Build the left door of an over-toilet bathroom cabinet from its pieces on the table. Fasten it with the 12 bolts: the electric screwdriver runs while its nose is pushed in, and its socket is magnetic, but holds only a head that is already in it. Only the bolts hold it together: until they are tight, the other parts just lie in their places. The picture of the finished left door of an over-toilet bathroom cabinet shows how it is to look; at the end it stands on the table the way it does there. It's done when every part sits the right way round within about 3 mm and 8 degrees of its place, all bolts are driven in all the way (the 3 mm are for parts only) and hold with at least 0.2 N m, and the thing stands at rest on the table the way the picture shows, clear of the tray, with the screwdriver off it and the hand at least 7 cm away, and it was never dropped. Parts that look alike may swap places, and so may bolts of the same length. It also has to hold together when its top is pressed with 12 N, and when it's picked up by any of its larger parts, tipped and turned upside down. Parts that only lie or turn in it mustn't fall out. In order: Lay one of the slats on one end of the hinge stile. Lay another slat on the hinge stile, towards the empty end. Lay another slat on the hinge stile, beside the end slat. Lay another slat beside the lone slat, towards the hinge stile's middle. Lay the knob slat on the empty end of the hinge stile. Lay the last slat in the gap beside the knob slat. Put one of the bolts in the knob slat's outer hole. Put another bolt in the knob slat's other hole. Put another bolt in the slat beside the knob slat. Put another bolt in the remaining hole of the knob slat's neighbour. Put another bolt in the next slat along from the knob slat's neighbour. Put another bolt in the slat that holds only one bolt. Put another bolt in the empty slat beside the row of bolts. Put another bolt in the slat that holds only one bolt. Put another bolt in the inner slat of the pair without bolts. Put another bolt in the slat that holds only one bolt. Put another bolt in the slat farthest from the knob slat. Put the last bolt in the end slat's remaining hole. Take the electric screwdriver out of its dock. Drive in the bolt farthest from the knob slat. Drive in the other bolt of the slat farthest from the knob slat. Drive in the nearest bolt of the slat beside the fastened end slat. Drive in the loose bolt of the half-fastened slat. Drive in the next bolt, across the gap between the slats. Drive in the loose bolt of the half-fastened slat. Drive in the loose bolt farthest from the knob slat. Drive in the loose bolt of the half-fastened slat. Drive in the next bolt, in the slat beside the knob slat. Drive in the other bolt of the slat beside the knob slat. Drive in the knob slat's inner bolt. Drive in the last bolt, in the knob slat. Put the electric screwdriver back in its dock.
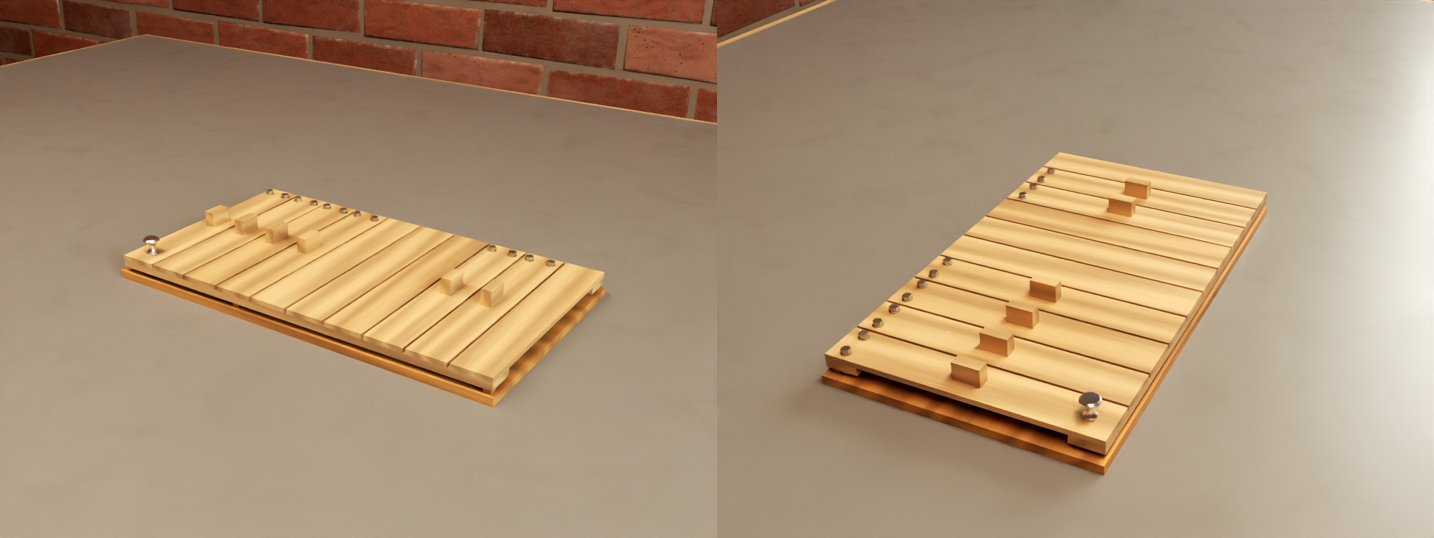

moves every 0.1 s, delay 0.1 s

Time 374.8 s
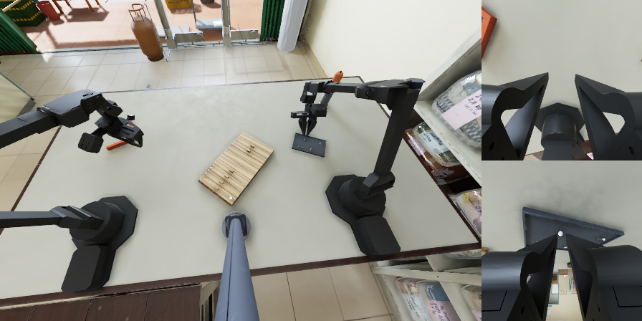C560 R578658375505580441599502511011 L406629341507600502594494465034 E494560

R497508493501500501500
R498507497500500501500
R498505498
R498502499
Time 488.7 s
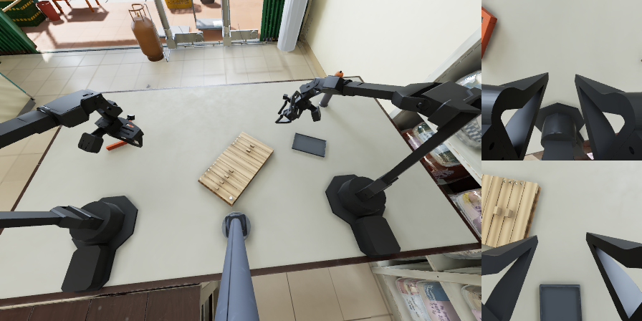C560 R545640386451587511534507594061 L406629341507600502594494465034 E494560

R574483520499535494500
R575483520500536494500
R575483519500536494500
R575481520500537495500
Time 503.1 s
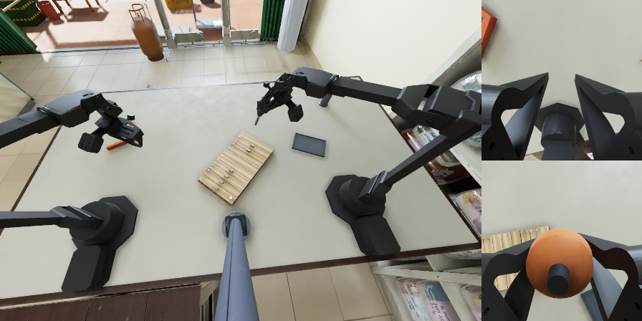C560 R519621381462586534564497577037 L406629341507600502594494465034 E494560

R452493476505488506500
R467499482503492504500
R480501488502495503500
R488498494
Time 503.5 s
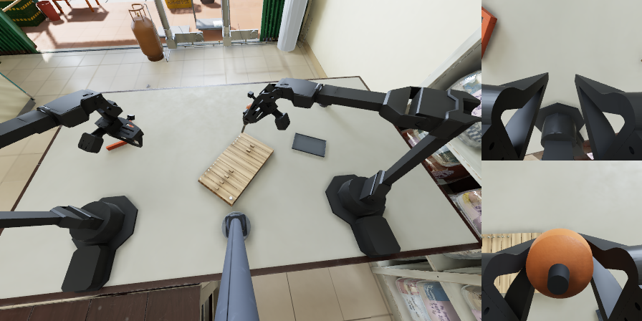C560 R506625372457585531554497584037 L406629341507600502594494465034 E494560

R493495498
R495493499502499503500
hold
hold
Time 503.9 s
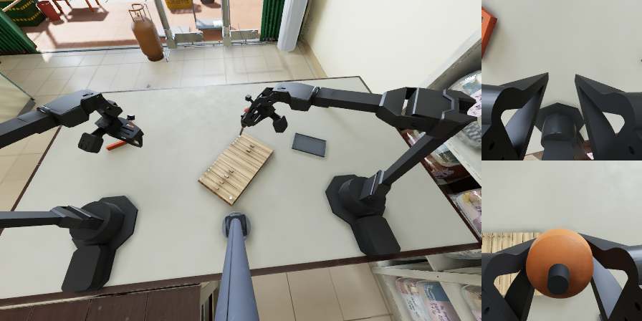C560 R505626371456585530553497585037 L406629341507600502594494465034 E494560

hold
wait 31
R495492500
R495497500502500503500
R495500500
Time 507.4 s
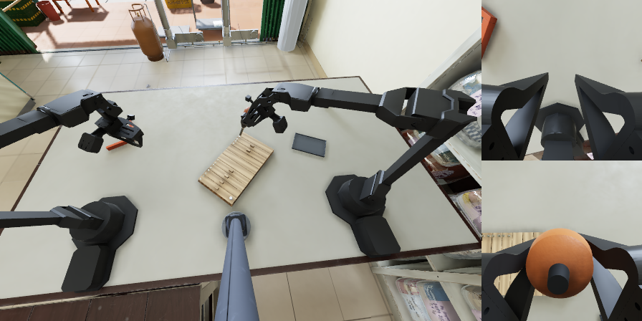C560 R505627371456585530553497585037 L406629341507600502594494465034 E494560

R495500500
R495497500
R495495500
R495493500
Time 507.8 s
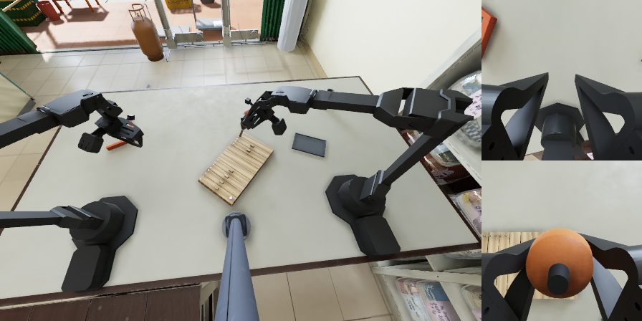C560 R504630371456585530553497585037 L406629341507600502594494465034 E494560

R494492501
R492488502
R489485505501499502500
R486485510498500497500
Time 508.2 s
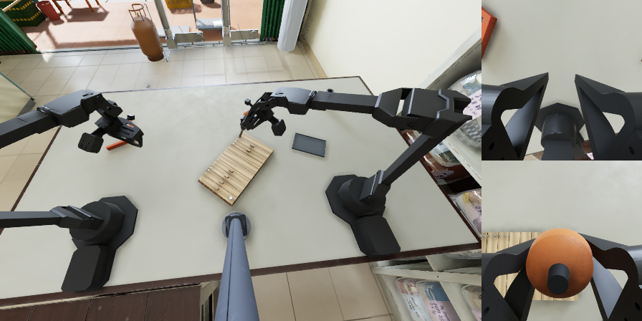C560 R504630371456584530553497585037 L406629341507600502594494465034 E494560

R485485513495500493500
R485489515493501490500
R486493514492501488500
R489498511493501489500
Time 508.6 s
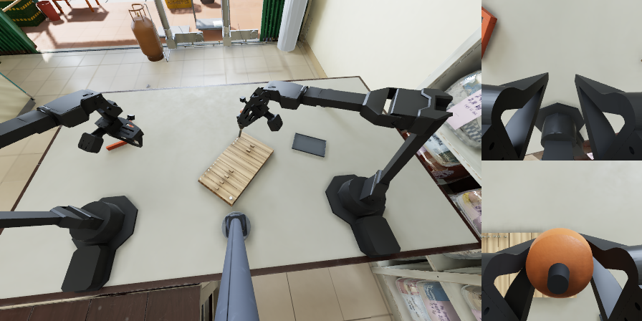C560 R501630373464590525553498585037 L406629341507600502594494465034 E494560

R493501509495500492500
R497503506497500495500
R500505504
R502508502499500498500
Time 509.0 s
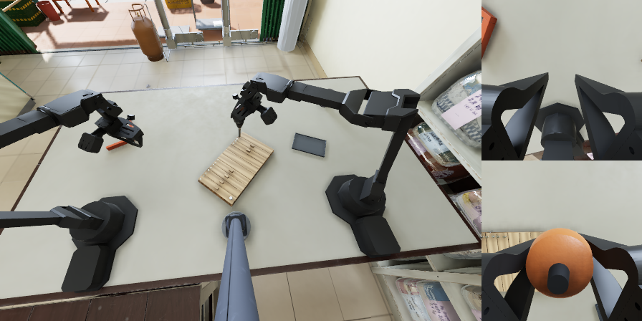C560 R499631375473595519553498585037 L406629341507600502594494465034 E494560

R504511501499500498500
R505510500499500498500
hold
hold
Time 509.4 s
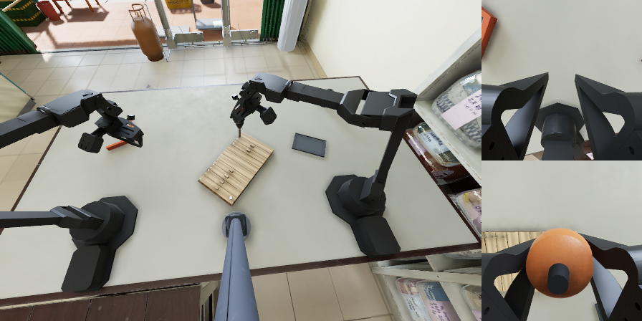C560 R499631375474595518553498585037 L406629341507600502594494465034 E494560

hold
hold
hold
hold
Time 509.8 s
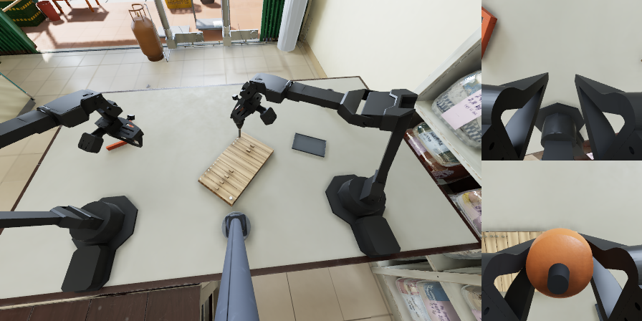C560 R499631375474595518553498585037 L406629341507600502594494465034 E494560

hold
hold
hold
hold
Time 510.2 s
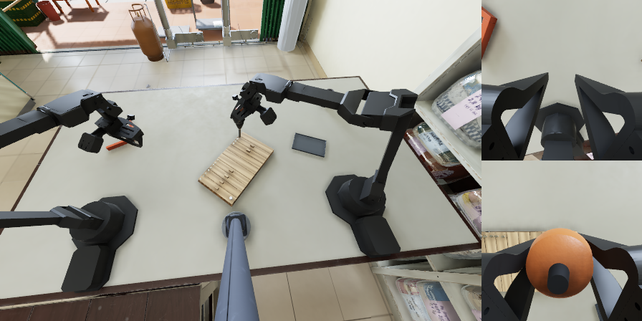C560 R499632375474595518553498585037 L406629341507600502594494465034 E494560

hold
hold
hold
hold
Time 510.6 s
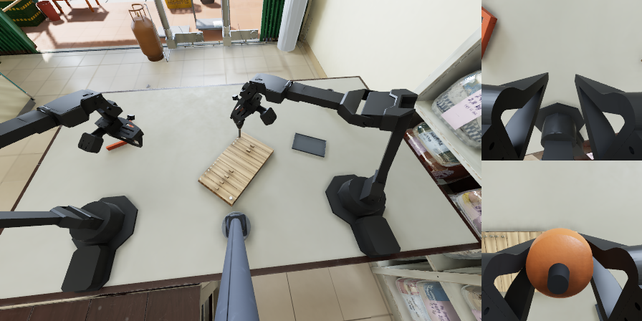C560 R499632375474595518553498585037 L406629341507600502594494465034 E494560

hold
hold
hold
hold
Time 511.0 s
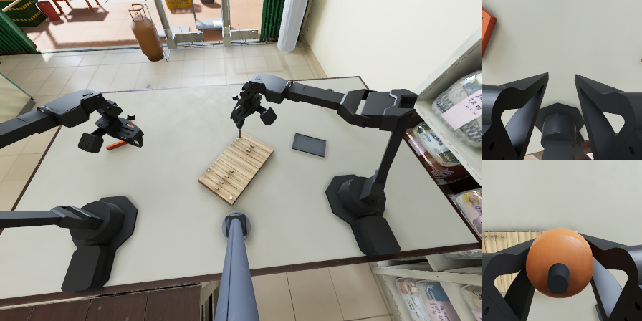C560 R499632375474595518553498585037 L406629341507600502594494465034 E494560

hold
hold
hold
hold
